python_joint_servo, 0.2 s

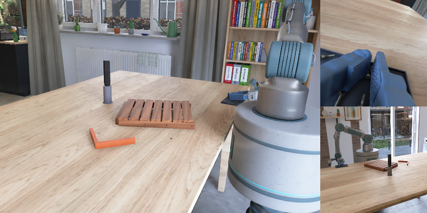R joints 91 60 117 93 76 3, 259 -461 21, 96 -10 -25, -10 -99 1, 5. Torso joints 117. Base. Camera 67 942 405, 37 -87 -32, -92 -40 3
arm.servo_j([1.595, 1.043, 2.034, 1.622, 1.328, 0.053])
arm.gripper.move(0.005)
torso.move(0.117)
base.move(0.000, 0.000, 0.000)

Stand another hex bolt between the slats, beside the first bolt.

arm.servo_j([1.596, 1.044, 2.034, 1.623, 1.320, 0.053])
arm.gripper.move(0.008)
